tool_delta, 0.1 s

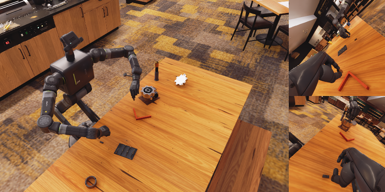R -332 1298 994, -14 97 18, 63 -5 78, 10, tips 17 29 106, 18 65 108, 6 43 74, -10 40 66, -22 39 60. L -108 1213 1311, 7 93 -35, 24 33 92, 0, tips 16 -35 125, 17 -56 126, 7 -45 64, -10 -42 58, -21 -41 52. Base. Camera 1383, -1 67 74, 100 2 0

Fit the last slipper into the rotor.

R499490509505488485499t500500500i500500500m500500500r500500500l500500500 L478531493493501481499t502491497i501509497m500500500r500500500l500500500 B500500500
